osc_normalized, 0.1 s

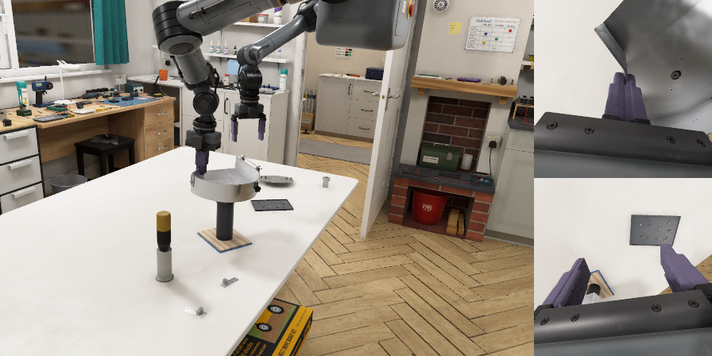R 432 -273 261, 0 0 -100, -67 -75 0, 94. L 435 41 223, 6 1 -100, -99 -12 -6, 2. Base. Camera -234 1131 652, 36 -87 -33, -91 -40 6

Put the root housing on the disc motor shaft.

[0.000, 0.000, 0.000, 0.000, 0.000, 0.000, -1.00, 0.004, 0.009, 0.001, 0.000, 0.000, 0.000, 1.00, 0.000, 0.000, 0.000]
